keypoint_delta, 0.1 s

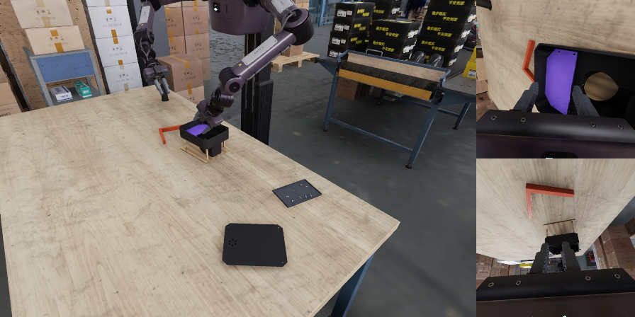R -344 444 1234, 44 71 -55, 78 0 62, 24. L -156 519 1038, -49 75 44, 56 66 -50, 60. Base. Camera 1394, 1 55 83, 100 -1 0

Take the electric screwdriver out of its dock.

R500500500 L503479497502501497501502498 B500500500
